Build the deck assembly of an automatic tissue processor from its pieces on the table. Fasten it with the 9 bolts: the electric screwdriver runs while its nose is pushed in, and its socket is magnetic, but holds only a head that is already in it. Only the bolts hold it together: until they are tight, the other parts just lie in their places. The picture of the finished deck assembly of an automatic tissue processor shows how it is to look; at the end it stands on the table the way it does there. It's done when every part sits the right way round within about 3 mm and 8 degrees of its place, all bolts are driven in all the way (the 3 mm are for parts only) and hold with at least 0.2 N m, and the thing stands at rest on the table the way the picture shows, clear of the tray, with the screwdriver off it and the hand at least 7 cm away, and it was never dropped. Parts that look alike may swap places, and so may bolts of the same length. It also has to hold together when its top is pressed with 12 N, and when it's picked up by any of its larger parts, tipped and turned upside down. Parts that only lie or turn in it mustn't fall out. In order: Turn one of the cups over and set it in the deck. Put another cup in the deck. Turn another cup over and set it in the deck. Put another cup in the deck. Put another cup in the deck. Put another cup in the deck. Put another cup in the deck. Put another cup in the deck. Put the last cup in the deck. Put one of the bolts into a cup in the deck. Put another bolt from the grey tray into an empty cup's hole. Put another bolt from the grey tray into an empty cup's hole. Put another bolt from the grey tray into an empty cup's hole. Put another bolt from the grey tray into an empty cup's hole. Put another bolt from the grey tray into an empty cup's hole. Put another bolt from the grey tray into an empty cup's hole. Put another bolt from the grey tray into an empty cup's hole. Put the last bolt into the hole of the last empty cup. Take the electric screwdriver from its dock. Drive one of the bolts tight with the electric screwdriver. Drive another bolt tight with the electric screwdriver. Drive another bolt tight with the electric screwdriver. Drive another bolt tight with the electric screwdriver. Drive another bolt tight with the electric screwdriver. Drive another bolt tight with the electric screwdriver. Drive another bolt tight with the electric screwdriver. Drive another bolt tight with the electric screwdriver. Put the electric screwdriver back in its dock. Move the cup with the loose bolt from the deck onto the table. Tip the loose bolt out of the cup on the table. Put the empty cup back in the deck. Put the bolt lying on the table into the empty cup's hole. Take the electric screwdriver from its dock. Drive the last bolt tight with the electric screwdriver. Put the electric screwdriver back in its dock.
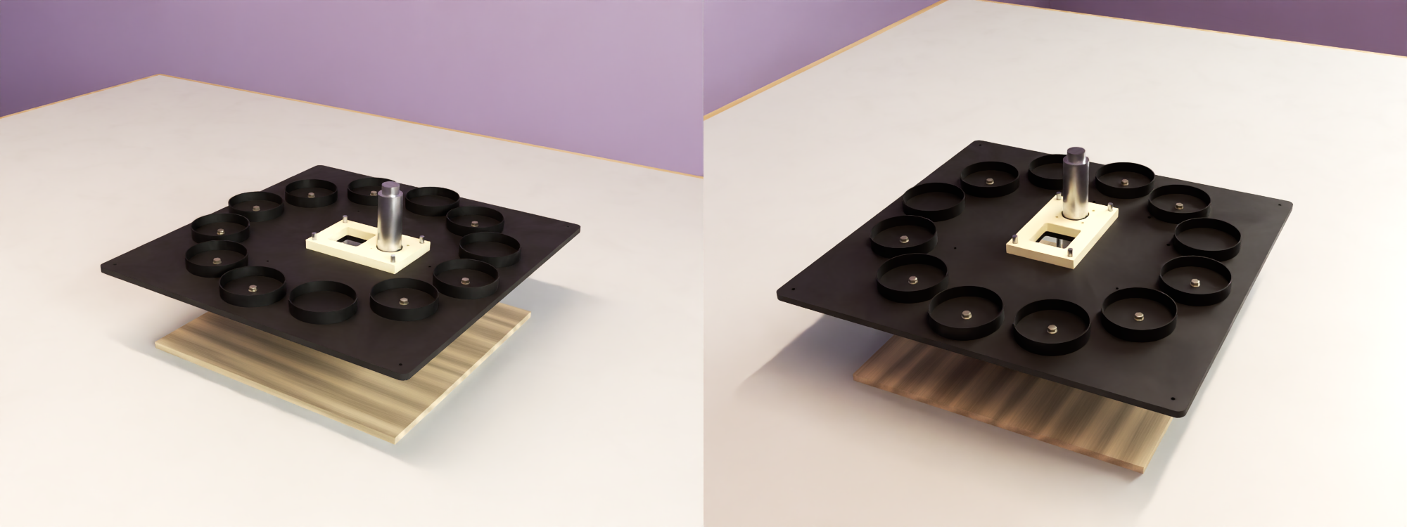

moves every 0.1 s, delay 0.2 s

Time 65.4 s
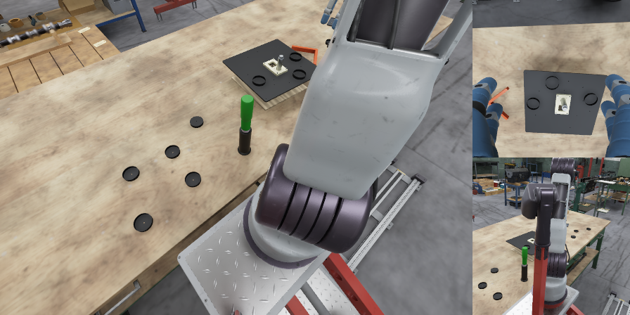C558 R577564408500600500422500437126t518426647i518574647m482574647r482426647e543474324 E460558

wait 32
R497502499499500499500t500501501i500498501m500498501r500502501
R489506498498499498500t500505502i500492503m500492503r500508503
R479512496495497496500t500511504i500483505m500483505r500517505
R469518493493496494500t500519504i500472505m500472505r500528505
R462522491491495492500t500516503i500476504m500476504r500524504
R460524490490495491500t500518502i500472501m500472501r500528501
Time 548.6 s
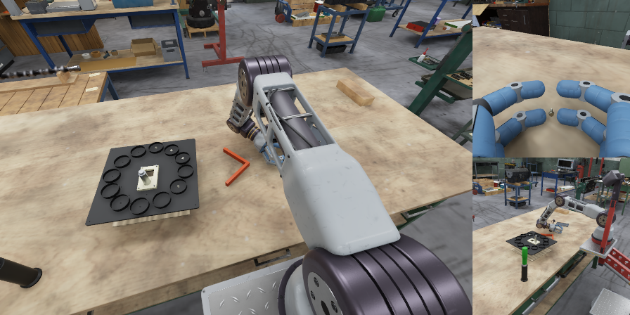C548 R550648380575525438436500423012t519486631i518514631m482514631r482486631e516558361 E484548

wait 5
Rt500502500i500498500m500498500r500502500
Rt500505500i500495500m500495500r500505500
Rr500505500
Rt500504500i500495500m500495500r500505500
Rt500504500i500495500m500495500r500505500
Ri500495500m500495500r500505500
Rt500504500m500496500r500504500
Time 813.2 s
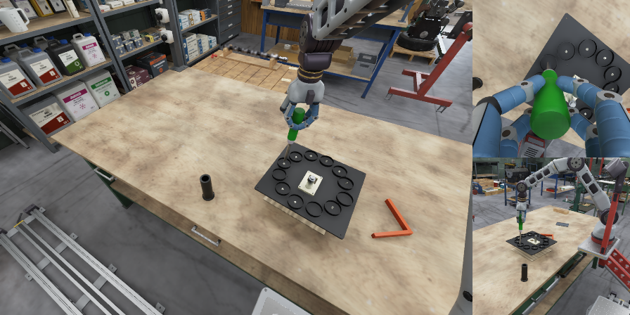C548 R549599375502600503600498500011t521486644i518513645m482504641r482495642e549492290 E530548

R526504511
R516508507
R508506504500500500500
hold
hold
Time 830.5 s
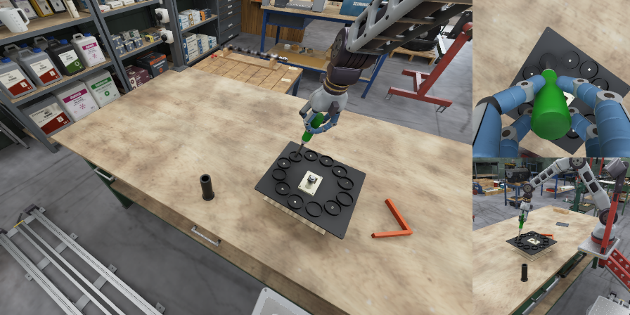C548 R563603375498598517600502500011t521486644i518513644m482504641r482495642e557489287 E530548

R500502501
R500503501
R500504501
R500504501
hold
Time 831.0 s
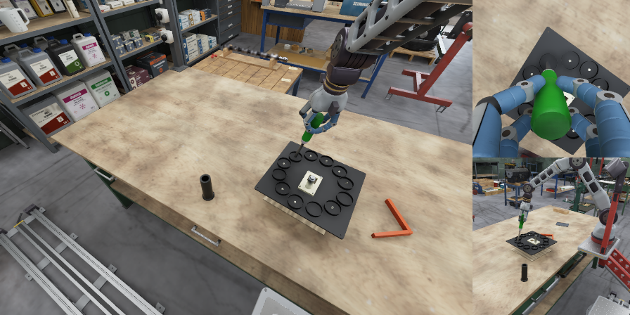C548 R563604376498598517600502500011t521486644i518513644m482504641r482495642e557489287 E530548

R500503500
hold
hold
R500501500
R500500500
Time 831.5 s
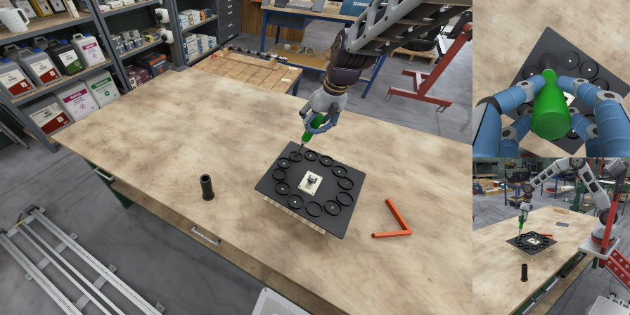C548 R563604376498598517600502500011t521486644i518513644m482504641r482495642e557490287 E530548

hold
hold
hold
hold
hold
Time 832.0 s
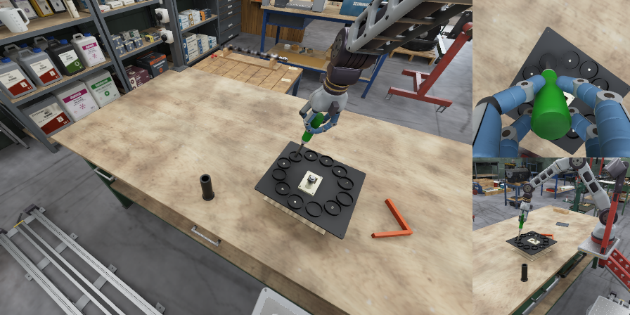C548 R563604376498598517600502500011t521486644i518513644m482504641r482495642e557489287 E530548

hold
hold
hold
hold
R500500500
R500497500
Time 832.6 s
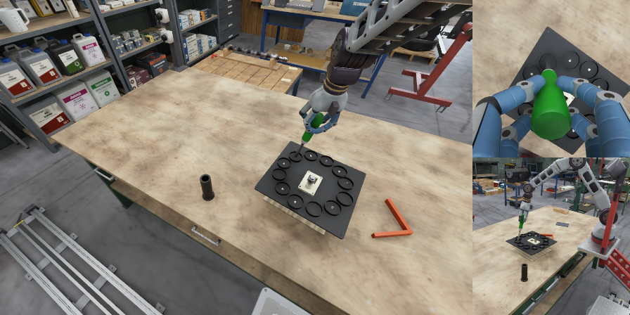C548 R563604376498598517600502500011t521486644i518513644m482504641r482495642e557489287 E530548

R500495500
R500493499
R500493496
R499495491500501499500
R499497490500501498500
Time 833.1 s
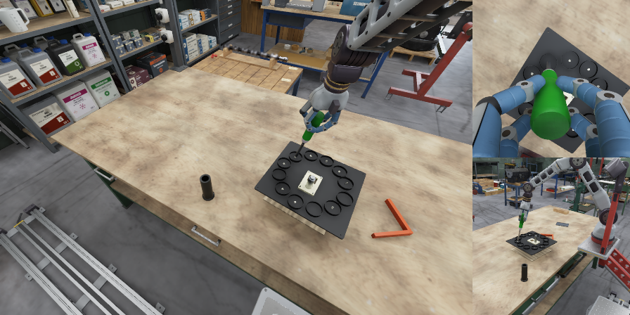C548 R563602375498598517600502500011t521486644i518513644m482504641r482495642e557489286 E530548

R500498494
hold
hold
hold
hold
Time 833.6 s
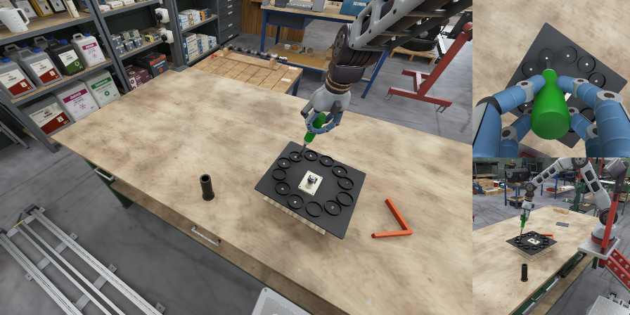C548 R563601372500598517600500500011t521486644i518513644m482504641r482495642e556487283 E530548

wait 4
R498499500501500500500
R495499500501500498500
R493499499502500496500
R491500499502501495500
R490500499502501495500
R488501500503501495500
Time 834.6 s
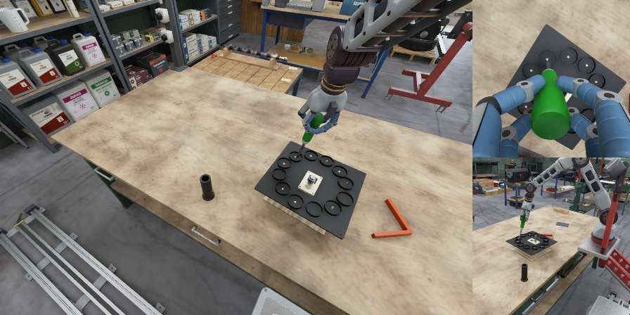C548 R561601372504598519600496499011t521486644i518513644m482504641r482495642e554486282 E530548

R488502499503501494500
R488503499503501494500
R489503499502501495500
R491502500502501495500
R493502500502501496500
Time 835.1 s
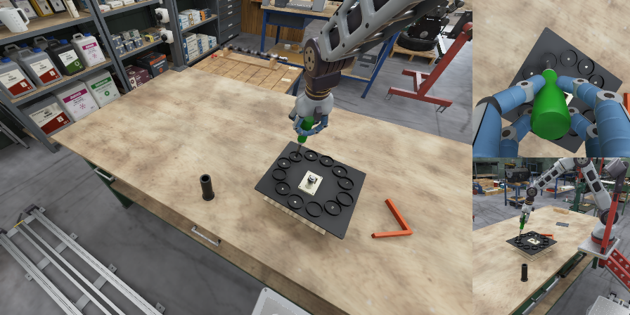C548 R555602372514596523599486497011t521486644i518513644m482504641r482495642e549485282 E530548

R495501499
hold
hold
hold
hold
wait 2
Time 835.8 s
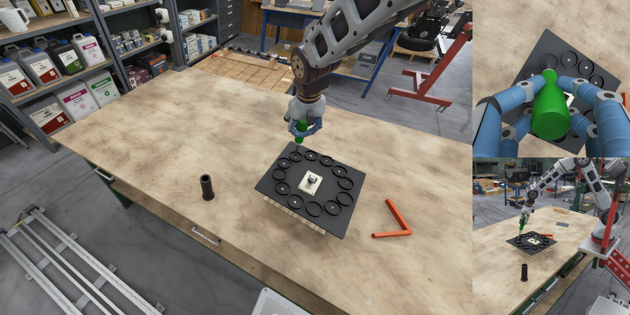C548 R553603372519595525598482496011t521486644i518513644m482504641r482495642e546486282 E530548

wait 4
R501500500
R502500499
R501501499
hold
R500501500
hold
R500500500
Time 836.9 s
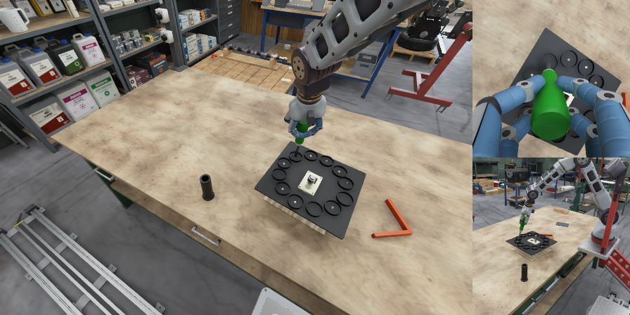C548 R553604372519595525598482496011t521486644i518513644m482504641r482495642e546486282 E530548

R500500500
R500501500
R500501500
hold
hold
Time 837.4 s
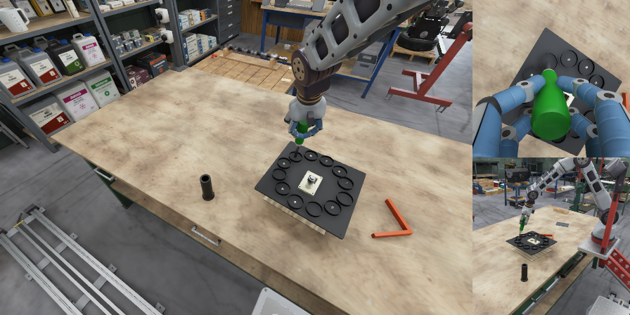C548 R553605372519595525598482496011t521486644i518513644m482504641r482495642e547486282 E530548

R500501500
hold
hold
R500500500
hold
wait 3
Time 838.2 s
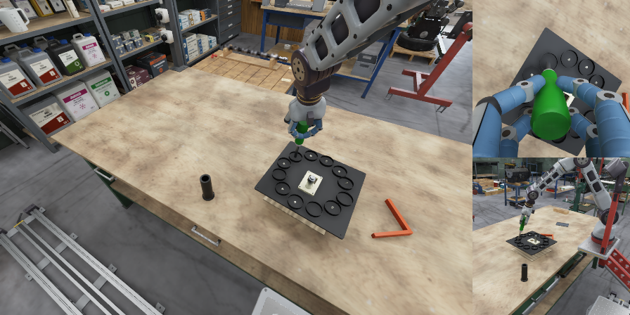C548 R553605371519595525598482496011t521486644i518513644m482504641r482495642e546486282 E530548

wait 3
R500501501
R501502501
R501503501
R501504501
R500504501
hold
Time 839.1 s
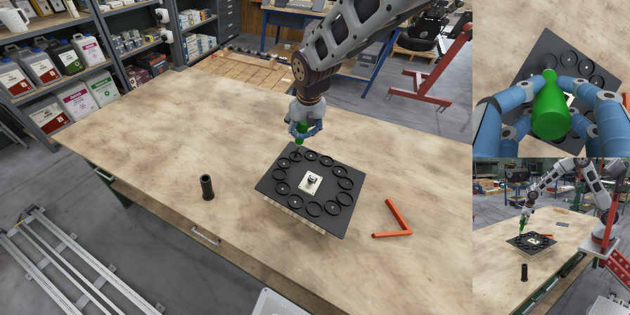C548 R553605372519595525598482496011t521486644i518513644m482504641r482495642e547486282 E530548

hold
R501503500
R501502500
R501501500
R500500500
hold
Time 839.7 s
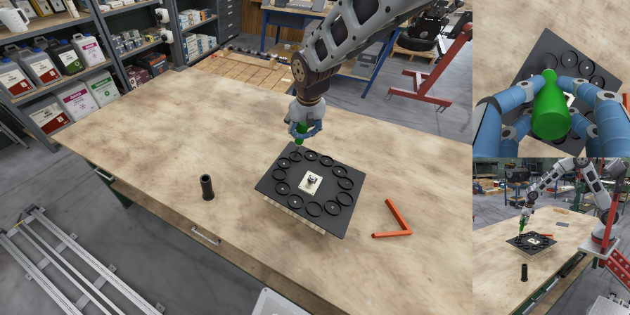C548 R553605372519595525598482496011t521486644i518513644m482504641r482495642e547486283 E530548

R500501500
hold
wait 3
R501502500
R501503501
R501504501
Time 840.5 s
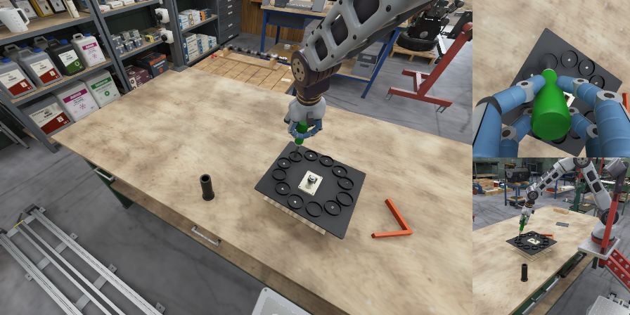C548 R553605372519595525598482496011t521486644i518513644m482504641r482495642e546486282 E530548

R501504501
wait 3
R500502500
R500501500
R500500500
hold
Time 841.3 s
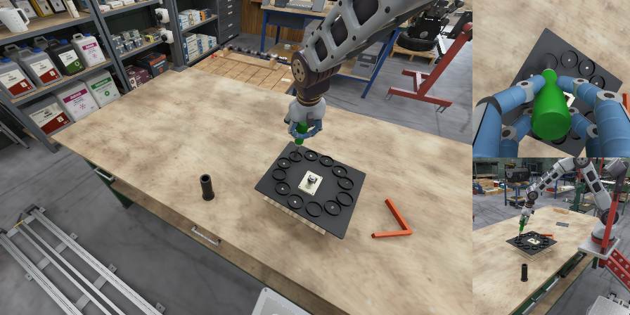C548 R553605372519595525598482496011t521486644i518513644m482504641r482495642e547486283 E530548

hold
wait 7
R500501500
R500498500
R500496499
R500493499
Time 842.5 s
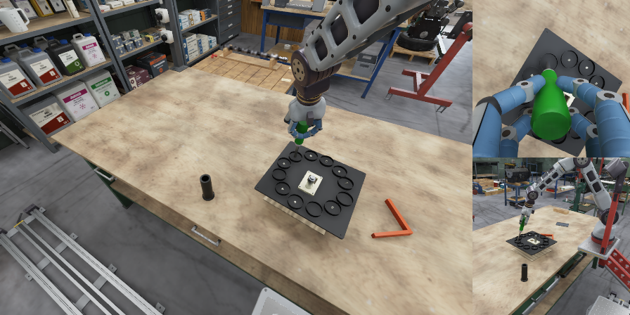C548 R553605372519595525598482496011t521486644i518513644m482504641r482495642e546486283 E530548

R499492498
R499495494500500499500
R498498490
R499499492499500499500
hold
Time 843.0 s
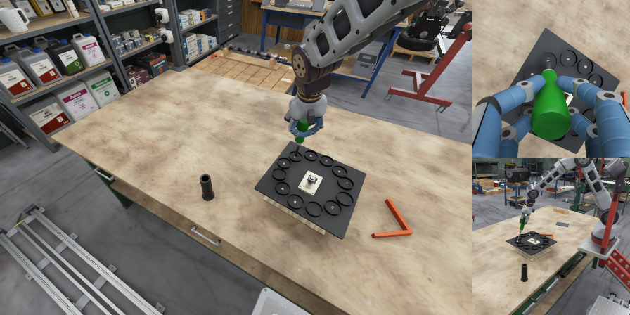C548 R553603370519595525598481496011t521486644i518513644m482504641r482495642e546485281 E530548

R500499499
hold
hold
hold
hold
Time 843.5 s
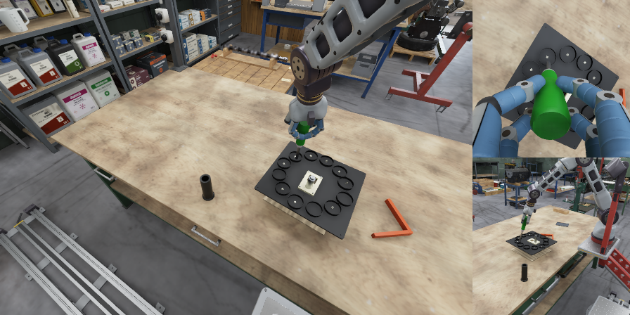C548 R553603368520595524598481496011t521486644i518513644m482504641r482495642e546484279 E530548

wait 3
R499499503
R497498506498501499500
R496498509496501498500
R496498511496501498500
R496498513495501498500
R495499514495502497500
R495500514495502497500
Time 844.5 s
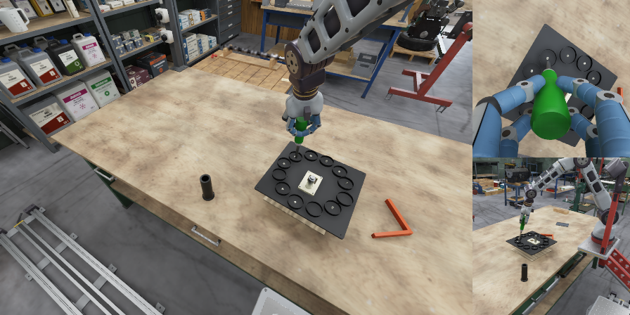C548 R551602372522596520598479495011t521486644i518513644m482504641r482495642e545487283 E530548

R495500513495501497500
R496500512495501498500
R496500510496501498500
R498500507
R499500504
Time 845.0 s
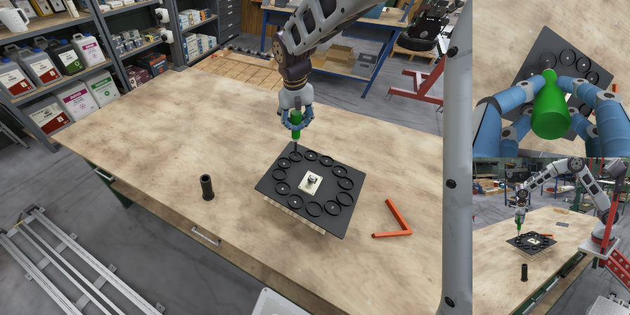C548 R549602378527596509596474495011t521486644i518513644m482504641r482495642e542494292 E530548

R500499502
hold
hold
hold
hold
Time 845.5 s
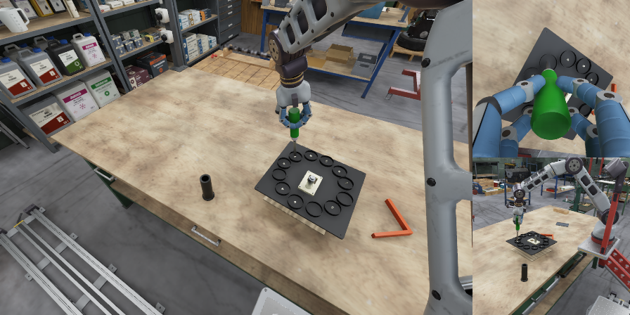C548 R549603381528596508596472495011t521486644i518513644m482504641r482495642e541496294 E530548

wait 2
R500499500499500500500
hold
R500500499
R500500497
R501500497
R500500499
R500501500
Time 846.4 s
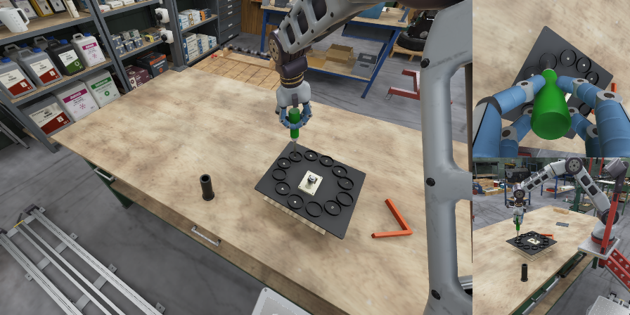C548 R549603380528596507596473496011t521486644i518513644m482504641r482495642e541496294 E530548

hold
R500500500
R500501500
hold
hold
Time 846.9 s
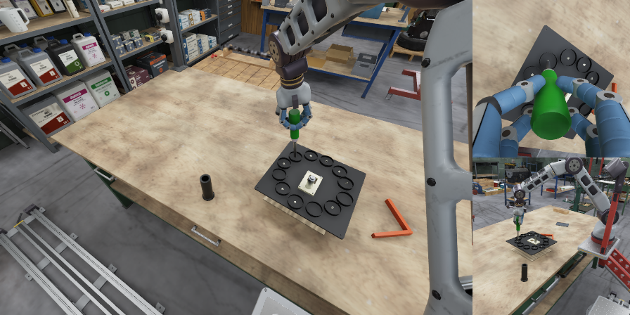C548 R549603380528596507596473496011t521486644i518513644m482504641r482495642e541496294 E530548

R500501499
hold
R500500500
hold
hold
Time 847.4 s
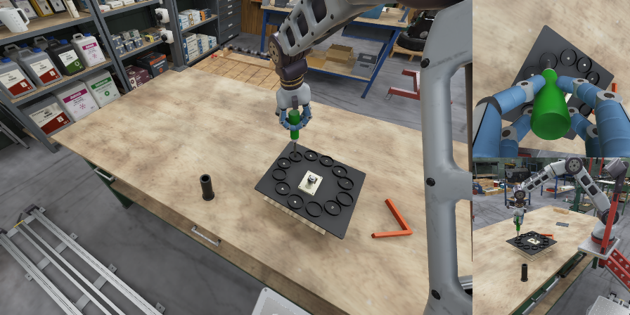C548 R549604380528596507596472495011t521486644i518513644m482504641r482494642e541496294 E530548

hold
hold
hold
hold
hold
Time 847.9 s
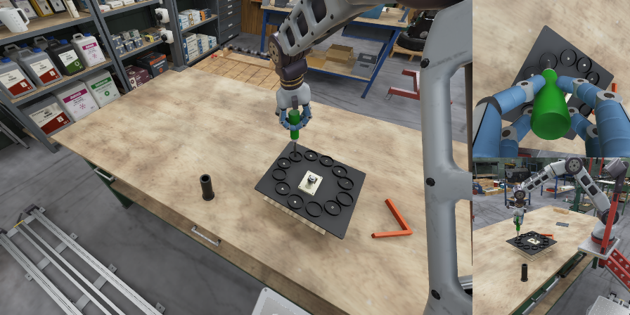C548 R549604380528596507596472496011t521486644i518513644m482504641r482494642e541496294 E530548

hold
hold
hold
R500501500
R500502500
R501503500
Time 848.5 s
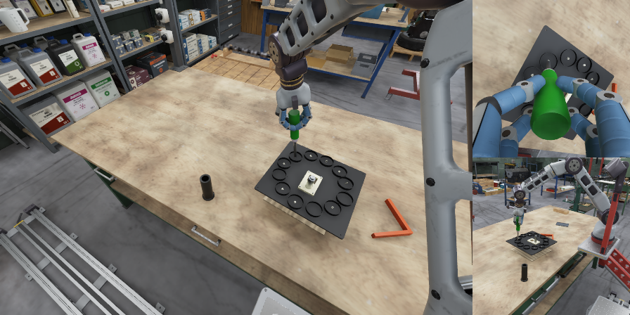C548 R549604380528596507596472496011t521486644i518513644m482504641r482494642e541496294 E530548

R501503499
R501504499
hold
hold
hold
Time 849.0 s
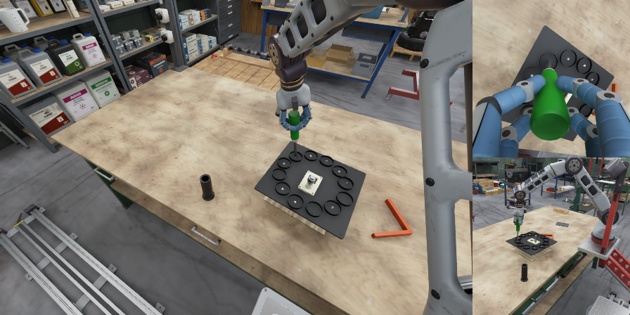C548 R549605380528596508596472495011t521486644i518513644m482504641r482494642e541496295 E530548

hold
R500501500
R500500500
R500500500
hold
hold
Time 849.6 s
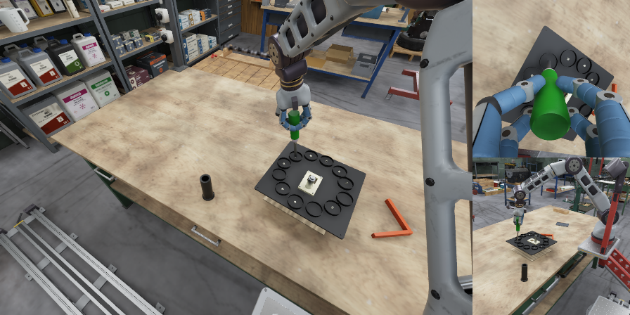C548 R549604380528596508596472495011t521486644i518513644m482504641r482494642e541496294 E530548

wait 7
R500499499500500500500
R500496499
R499494500
R498492500
R498493496498500501500
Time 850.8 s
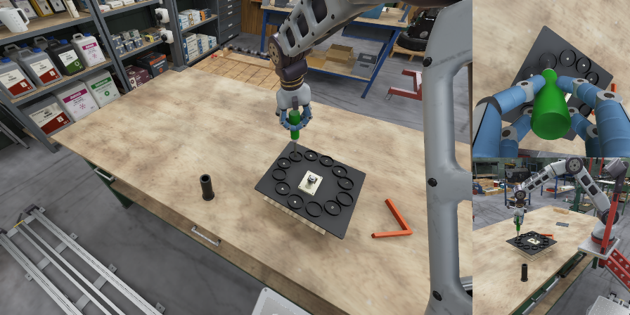C548 R549604380528596508596472495011t521486644i518513644m482504641r482494642e541496294 E530548

R498495492497500501500
R499498493
R499499497499500500500
hold
R500499500
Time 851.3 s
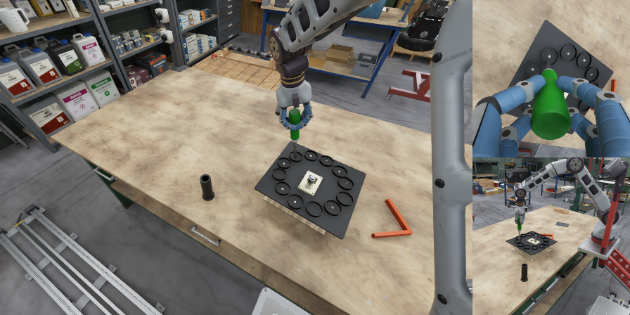C548 R548601377527596505596473496011t521486644i518513644m482504641r482494642e541494293 E530548

hold
hold
hold
hold
hold
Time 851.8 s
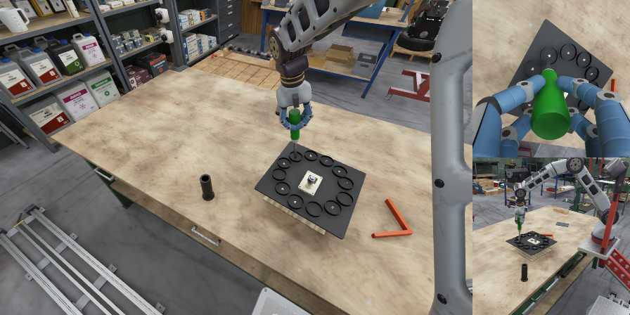C548 R548601377527596505596473496011t521486644i518513644m482504641r482494642e541495293 E530548

hold
R502499500500500501500
R508498501500500504500
R514496503500500507500
R518496504500500510500
R520497504501499511500
R523498504501499512500
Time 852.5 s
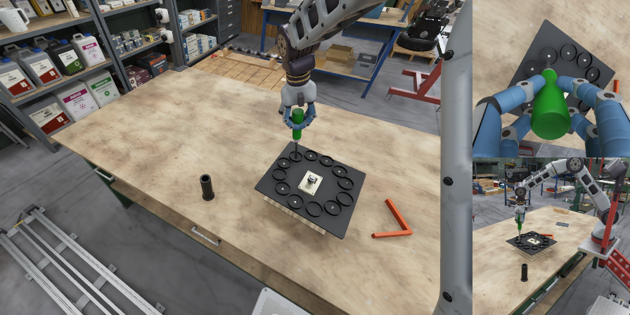C548 R551601378522597505598478496011t521486644i518513644m482504641r482494642e544494292 E530548

R524498504500499513500
R524500504500499513500
R521501504500500511500
R518502503500500509500
R514502503500500507500
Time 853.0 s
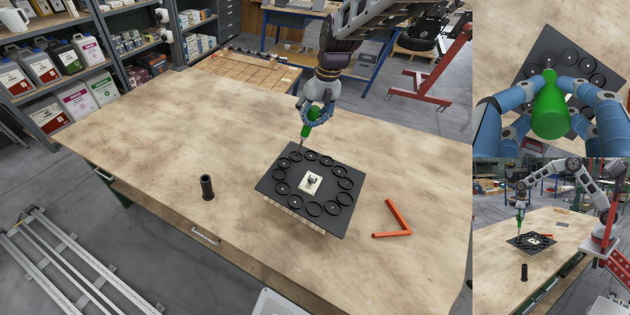C548 R562600380500600505600500498011t521486644i518513644m482504641r482494642e556494293 E530548

R509501502501500505500
R504501500
R501500499500500501500
R500499500
hold
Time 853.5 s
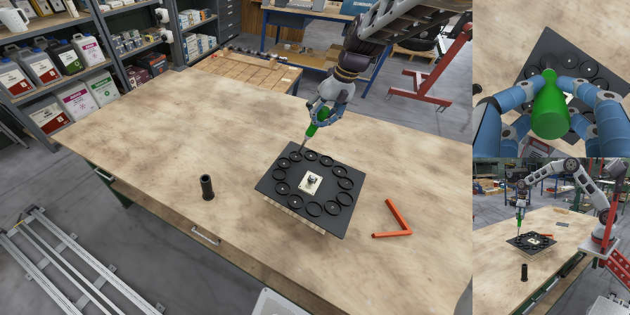C548 R568602381488599506599512498011t521486644i518513644m482504641r482494642e562497294 E530548

hold
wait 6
R500500500
hold
hold
hold
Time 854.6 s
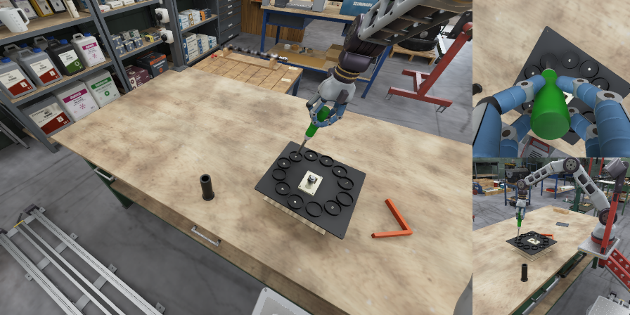C548 R568602381488599506599512498011t521486644i518513644m482504641r482494642e562497295 E530548

hold
R500500500
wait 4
R501500500
hold
hold
hold
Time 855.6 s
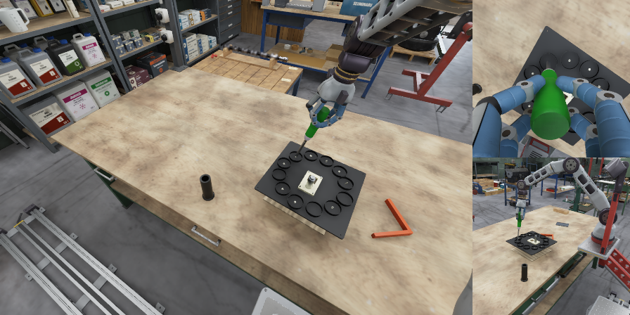C548 R568603381488599506599512498011t521486644i518513644m482504641r482494642e562497295 E530548

hold
R500500500
hold
hold
hold
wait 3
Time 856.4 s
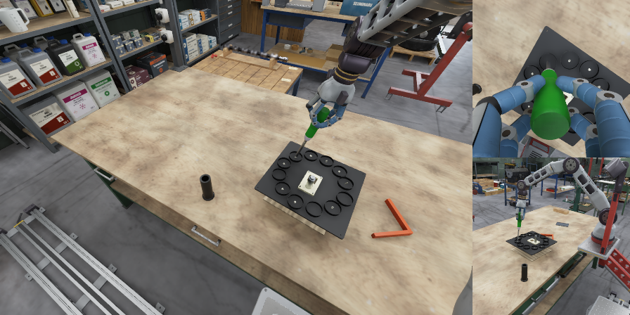C548 R568603381488599506599512498011t521486644i518513644m482504641r482494642e562497295 E530548

hold
hold
R500500500
hold
hold
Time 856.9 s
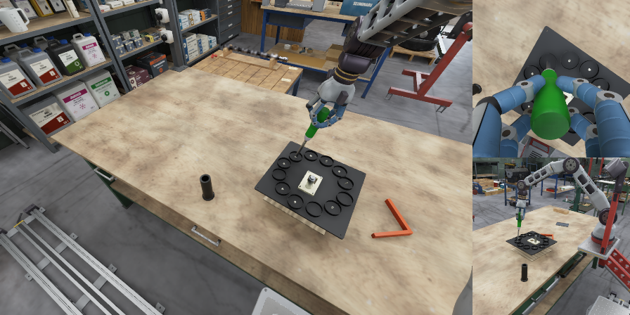C548 R568603381488599506599512498011t521486644i518513644m482504641r482494642e562497295 E530548

hold
hold
hold
hold
hold
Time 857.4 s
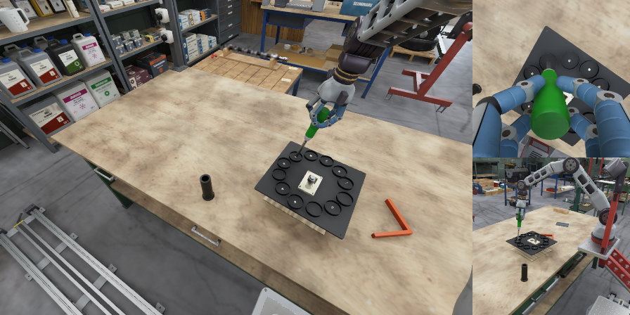C548 R568603381488599506599512498011t521486644i518513644m482504641r482494642e562497295 E530548

hold
hold
hold
hold
R499501500
R499503500
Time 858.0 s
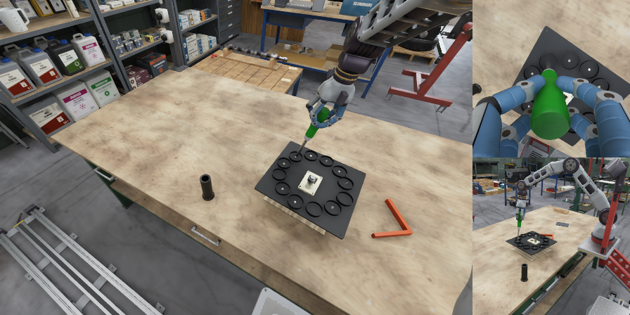C548 R568603381488599506599512498011t521486644i518513644m482504641r482494642e562497295 E530548

R499504500
R499505500
hold
hold
hold
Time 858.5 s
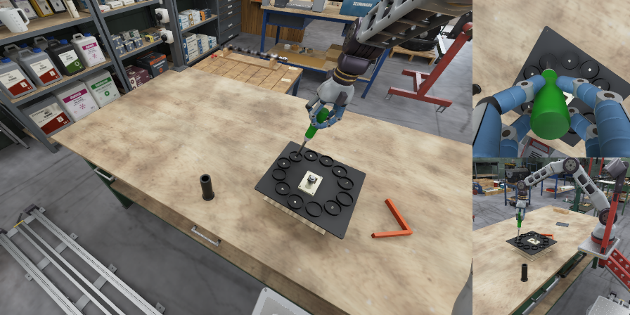C548 R568604381488599506599512498011t521486644i518513644m482504641r482495642e562497295 E530548

hold
R500501500
R500499500
hold
R500500500
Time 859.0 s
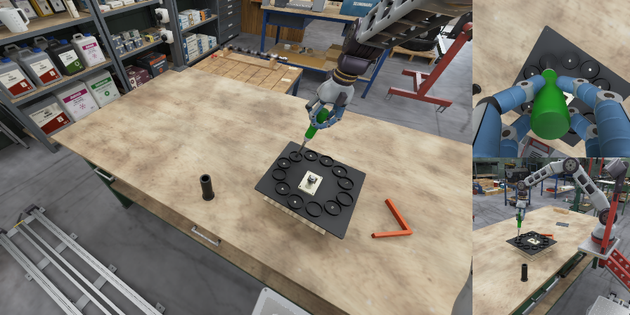C548 R568604381488599505599512498011t521486644i518513644m482504641r482495642e562497295 E530548

hold
hold
hold
hold
hold
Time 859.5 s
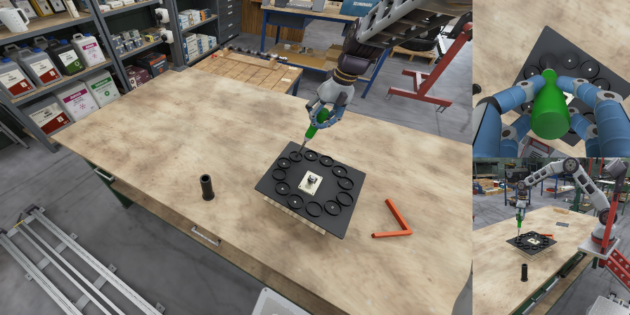C548 R568603381488599505599512498011t521486644i518513644m482504641r482495642e562497295 E530548

hold
hold
hold
R495499502499500497500
R489499503498500494500
